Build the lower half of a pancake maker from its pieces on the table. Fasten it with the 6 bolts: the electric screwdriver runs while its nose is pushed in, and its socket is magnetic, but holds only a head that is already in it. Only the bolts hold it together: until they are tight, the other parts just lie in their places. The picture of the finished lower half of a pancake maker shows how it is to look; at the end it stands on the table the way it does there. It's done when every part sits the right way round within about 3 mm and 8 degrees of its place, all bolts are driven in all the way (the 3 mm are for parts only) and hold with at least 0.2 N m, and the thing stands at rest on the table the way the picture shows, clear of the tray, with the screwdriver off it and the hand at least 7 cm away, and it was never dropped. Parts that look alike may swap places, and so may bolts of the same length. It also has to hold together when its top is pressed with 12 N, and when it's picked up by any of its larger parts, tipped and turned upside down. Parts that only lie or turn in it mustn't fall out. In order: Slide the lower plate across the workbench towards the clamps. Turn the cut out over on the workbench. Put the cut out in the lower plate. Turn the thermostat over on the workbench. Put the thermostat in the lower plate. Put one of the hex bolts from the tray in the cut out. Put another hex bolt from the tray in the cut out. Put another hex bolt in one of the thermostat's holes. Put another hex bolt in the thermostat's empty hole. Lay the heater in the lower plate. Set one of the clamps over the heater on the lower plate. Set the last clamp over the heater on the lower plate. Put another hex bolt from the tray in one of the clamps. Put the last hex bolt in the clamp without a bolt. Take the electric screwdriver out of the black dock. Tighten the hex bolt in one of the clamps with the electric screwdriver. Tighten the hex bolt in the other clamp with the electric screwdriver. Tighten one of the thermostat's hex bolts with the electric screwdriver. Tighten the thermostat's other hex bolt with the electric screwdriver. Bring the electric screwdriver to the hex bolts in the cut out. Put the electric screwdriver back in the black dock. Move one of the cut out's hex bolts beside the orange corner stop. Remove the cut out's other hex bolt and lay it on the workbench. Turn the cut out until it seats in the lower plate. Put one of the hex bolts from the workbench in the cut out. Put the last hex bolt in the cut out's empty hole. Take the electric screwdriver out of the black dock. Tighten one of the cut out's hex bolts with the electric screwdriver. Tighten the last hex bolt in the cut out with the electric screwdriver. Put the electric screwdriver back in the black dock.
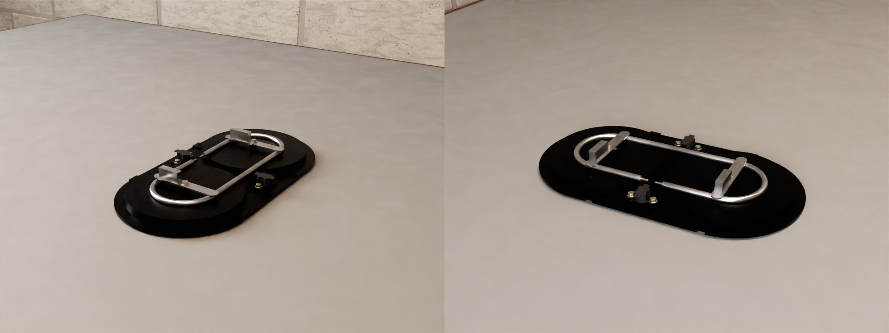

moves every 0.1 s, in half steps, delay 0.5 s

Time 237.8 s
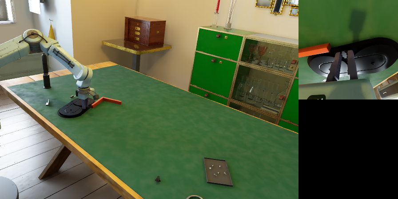C524 R421655547501600500467500406017e350571571

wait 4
R498500498
R498498496
R500494498
R500488498
R500480500
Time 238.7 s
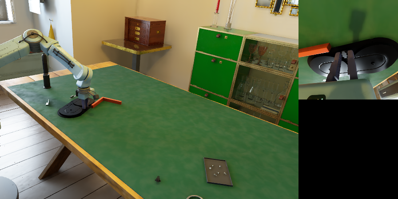C524 R421655547501600500467500406017e350571571

R500472500
R500466500
R498466500
R500474500
R500484500
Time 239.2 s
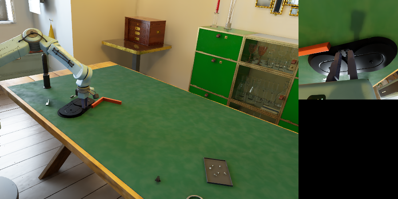C524 R421653546501600500467500406017e350570570

hold
hold
hold
hold
hold
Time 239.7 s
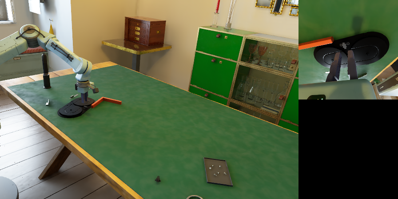C524 R421645546501600500467500406017e348565569

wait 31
B500497500
B500492500
B500486500
B500479500
B500472500
B500466500
B500461500
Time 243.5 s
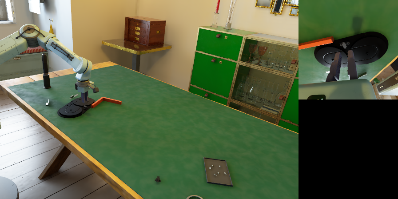C524 R421645546501600500467500406017e348565569

B500456500
B500450500
B501446499
B501442499
B500439500
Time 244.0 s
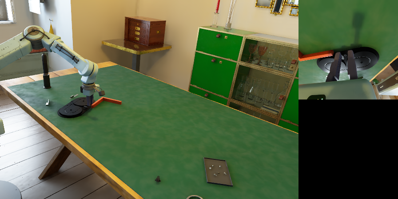C524 R432645536501600500467500406017e357565560

B500437500
B500434500
B501433500
B501431500
B500430500
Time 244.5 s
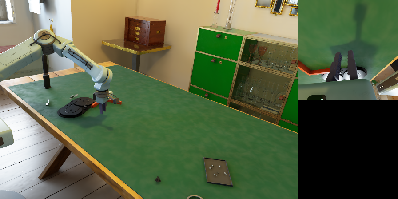C524 R456645514501600500467500406017e383565536

B500430500
B501431500
B501434499
B500435499
B500437500
